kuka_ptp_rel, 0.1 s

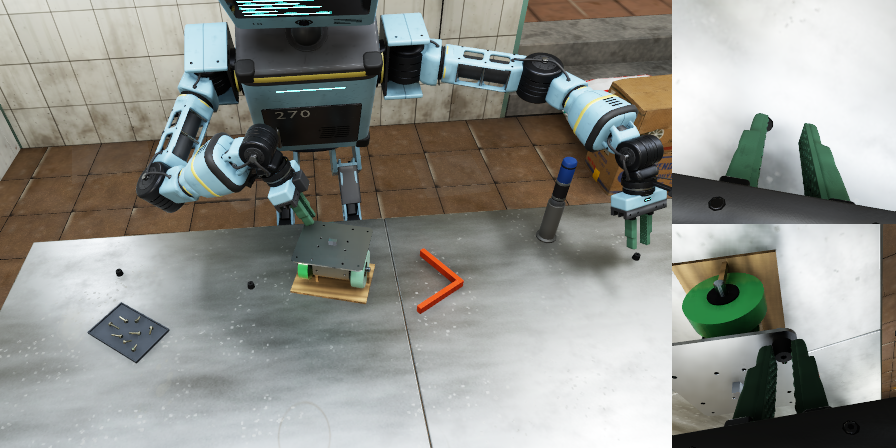R joints 91 23 -51 114 73 -98 -4, 466 -26 136, 8 43 -90, -98 18 0, 14. L joints 113 76 -90 56 -86 57 -4, 544 724 60, 40 12 -91, 28 -96 -1, 27. Torso joints 337. Base. Camera 1383 -7 948, -74 3 -67, 7 100 -3

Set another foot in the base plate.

R: GRIP(0.4)
L: PTP_REL {A1 -0.57, A2 -0.62, A3 -0.87, A4 -1.55, A5 1.40, A6 -0.96, A7 -0.31}
